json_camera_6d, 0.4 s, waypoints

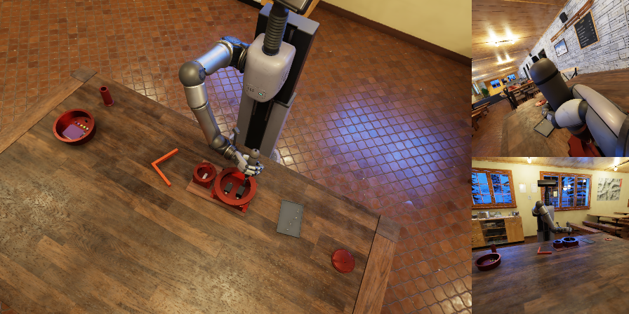R 98 36 1174, 94 18 29, 6 74 -67, 0, tips 14 40 101, 17 48 104, 4 47 103, -10 46 101. Base. Camera 1168, 10 -51 -85
{"arm": {"position": [0.098, 0.036, 1.174], "rotation": [0.334, -0.645, -0.687, 0.061, 0.743, -0.667], "gripper": 0.000, "thumb": [0.014, 0.040, 0.101], "index": [0.017, 0.048, 0.104], "middle": [0.004, 0.047, 0.103], "ring": [-0.010, 0.046, 0.101]}, "base": [0.000, 0.000, 0.000]}

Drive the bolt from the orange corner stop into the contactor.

{"arm": {"position": [0.093, 0.044, 1.164], "rotation": [0.299, -0.588, -0.751, 0.048, 0.796, -0.604], "gripper": 0.000, "thumb": [0.016, 0.046, 0.099], "index": [0.016, 0.041, 0.102], "middle": [0.004, 0.046, 0.103], "ring": [-0.010, 0.046, 0.101]}, "base": [0.000, 0.000, -0.001]}
